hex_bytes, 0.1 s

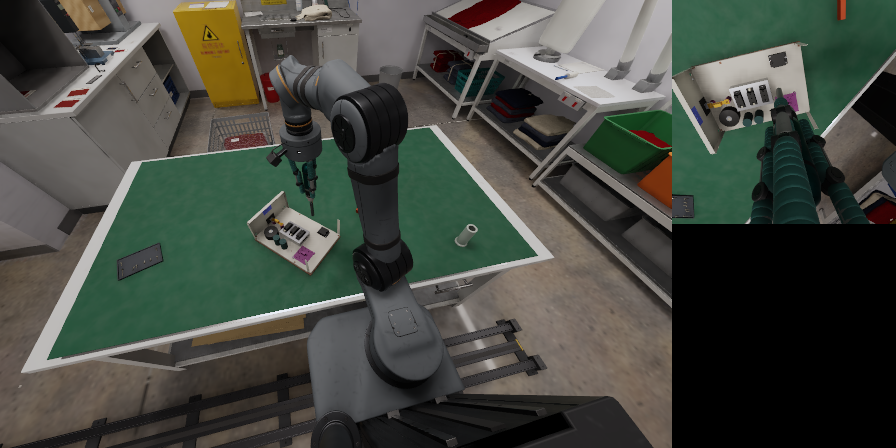R -82 491 501, 2 100 -1, 100 -2 -4, 30. Base. Camera 771, 0 80 60, 100 0 0

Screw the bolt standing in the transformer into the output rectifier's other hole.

7F96DC817800800800FEB800800800
